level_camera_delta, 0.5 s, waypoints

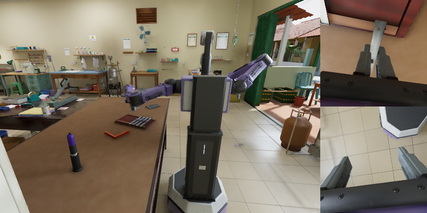R 685 404 1419, -4 90 -43, -99 0 11, 94. L -255 508 1400, 10 98 19, -90 0 44, 16. Base. Camera 581, 0 33 95, 100 0 0

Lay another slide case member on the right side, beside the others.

R500500501 L500500500500500500484 B380500500
